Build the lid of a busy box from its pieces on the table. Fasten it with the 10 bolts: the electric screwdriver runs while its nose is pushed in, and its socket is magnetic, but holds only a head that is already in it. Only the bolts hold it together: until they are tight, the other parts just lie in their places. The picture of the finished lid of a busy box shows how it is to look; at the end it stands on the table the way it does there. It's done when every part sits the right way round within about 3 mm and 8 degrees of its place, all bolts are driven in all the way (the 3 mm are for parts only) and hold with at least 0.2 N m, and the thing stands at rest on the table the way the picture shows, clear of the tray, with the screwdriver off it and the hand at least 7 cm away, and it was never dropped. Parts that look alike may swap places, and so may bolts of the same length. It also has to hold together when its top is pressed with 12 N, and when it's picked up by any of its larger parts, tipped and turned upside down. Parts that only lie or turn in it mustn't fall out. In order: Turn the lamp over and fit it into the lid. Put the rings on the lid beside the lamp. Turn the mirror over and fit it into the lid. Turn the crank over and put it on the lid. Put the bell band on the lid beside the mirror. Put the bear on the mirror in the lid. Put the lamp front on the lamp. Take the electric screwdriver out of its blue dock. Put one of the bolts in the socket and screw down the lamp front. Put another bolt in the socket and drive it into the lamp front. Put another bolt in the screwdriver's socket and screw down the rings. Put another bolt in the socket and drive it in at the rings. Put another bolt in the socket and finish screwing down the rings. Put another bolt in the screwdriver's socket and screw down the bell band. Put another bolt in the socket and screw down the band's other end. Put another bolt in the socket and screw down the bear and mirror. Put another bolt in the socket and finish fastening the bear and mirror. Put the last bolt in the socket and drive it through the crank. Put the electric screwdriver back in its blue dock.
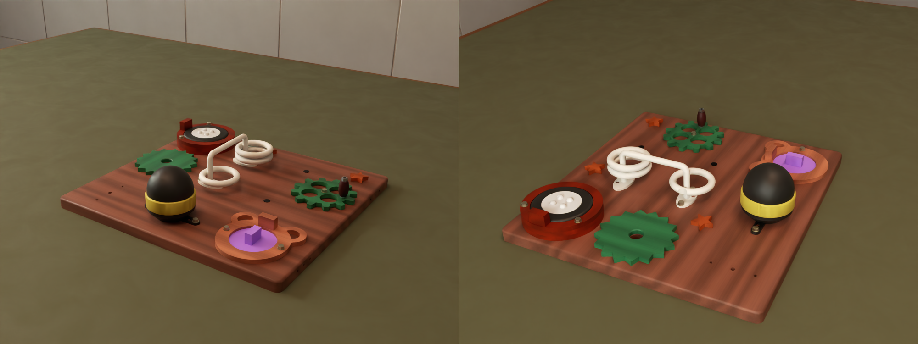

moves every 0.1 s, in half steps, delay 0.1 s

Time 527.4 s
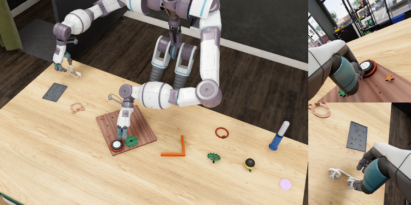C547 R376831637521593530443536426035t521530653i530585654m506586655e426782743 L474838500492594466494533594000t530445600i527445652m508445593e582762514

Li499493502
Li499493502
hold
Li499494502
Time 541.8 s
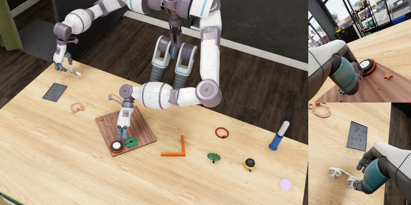C547 R376831637521593529443536426035t521530653i530585654m506586655e426782743 L474839500491593464493535593000t530445600i526440654m508445593e582764515

Li499491503
L517538481i499491502
Li501503499
Li501504499
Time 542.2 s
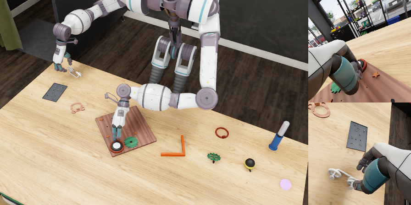C547 R375831637521593529443536426035t521531653i530585654m506586655e426782743 L467840502489594468496532595000t530445600i526436655m508445593e588795536

hold
Li499496501
hold
Li498495501
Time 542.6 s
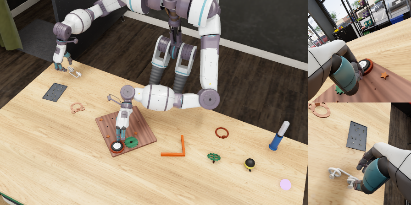C547 R376831637521593529443536426035t521530653i530585654m506586655e426781743 L472840500491594466494534594000t530446600i527442653m508445593e591802545

hold
hold
Li498494502
Li498493502
hold
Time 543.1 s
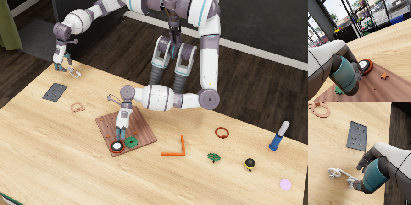C547 R376831637521593529443536426035t521530653i530585654m506586655e426781743 L472840500491593465494534594000t530446600i526442653m508445593e591802545

hold
Li498493502
hold
hold
Li498492502
hold
hold
Li498491502
hold
hold
Li497490503
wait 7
Li497490502
hold
hold
Li497489503
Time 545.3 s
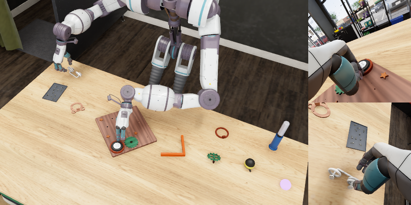C547 R375831637521593529443536426035t521530653i530585654m506586655e426781743 L471840500491593465494534594000t530446600i526441653m508445593e591802545

hold
hold
hold
hold
hold
hold
hold
hold
hold
hold
hold
hold
hold
hold
hold
hold
hold
Li497489503
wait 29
L514526490
L514520490
L514514490
L514506492
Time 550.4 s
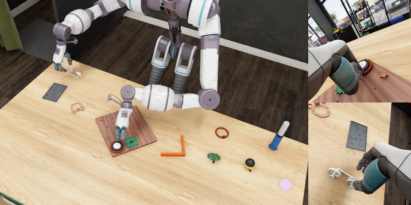C547 R375831637521593530443536426035t521530653i530585654m506586655e426782743 L472840500491593466494534594000t530445600i526440654m508445593e591802545

L512498494
L506486496
L502474496
L500470498e498488488
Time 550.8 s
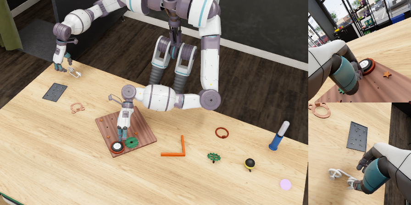C547 R376831636521593530443536426035t521530653i530585654m506586655e426782742 L474838500492594466494533594000t530445600i525435655m508445593e592802544

L500474500i500504499
L500482500i501509498
L500492502i501509498
hold
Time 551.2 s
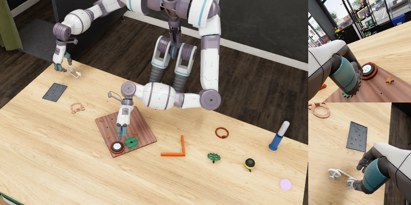C547 R376831636521593530443536426035t521530653i530585654m506586655e426781743 L474832499492594466493533594000t530445600i525437655m508445593e592800542

hold
L500502500
Li500501500
hold
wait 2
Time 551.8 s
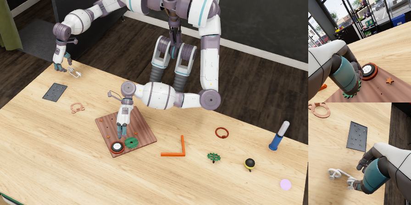C547 R376831637521593530443536426035t521531653i530585654m506586655e426781743 L473832499492594466493533594000t530445600i526440654m508445593e592800542

Li500501500
hold
Li500501500
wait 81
Lt500500507i499490503
Lt497510535i497472505
Lt494539552i496448503
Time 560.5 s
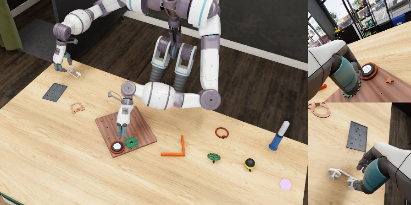C547 R376831637521593530443536426035t521530653i530585654m506586655e426781743 L474832500492594466493533594000t530445605i525434656m508445593e592800542

Lt492561540i497449498
Lt495553516
Lt498532500i500485497
Li500487496
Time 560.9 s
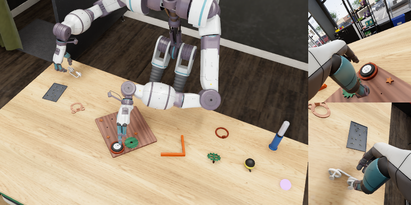C547 R376831637521593530443536426035t521530653i530585654m506586655e426781743 L474832500492594466493533594070t522505653i522382656m508445593e592800542

Lt500506499
hold
hold
hold
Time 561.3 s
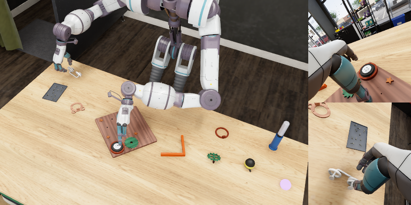C547 R376831637521593530443536426035t521530653i530585654m506586655e426781743 L473832500492594466493533594083t522514652i522376654m508445593e592800542

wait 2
Lt500499500i500501500
L500500498502502500500t500496501i500504500
L498500494504506498500t500493502i500506500
L496502488506512496500t500491501i500506499
L497504484510518494500t499489501
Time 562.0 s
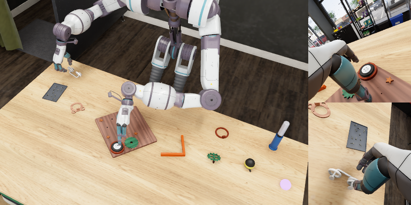C547 R376831637521593530443536426035t521530653i530585654m506586655e426781743 L473833499492595469498531595070t522507654i522387657m508445593e593799541

L495504480514524492500t499489500
L493504476518528493500t500490500i500503499e521468471
L491506476518530491500t500491499i499507499
L493506476518530491500t500491500i499510500
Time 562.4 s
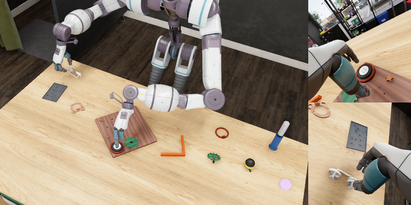C547 R376831637521593530443536426035t521530653i530585654m506586655e426781743 L472834495494598481517520597054t521493654i522392655m508445593e596793536

L493506476518530491500t500491500i500504500
L491504474518530493500t500497500i500504500
L491506476518528493500t500498500i500503500
L493506480516524495500t500501500i500502500e505470476
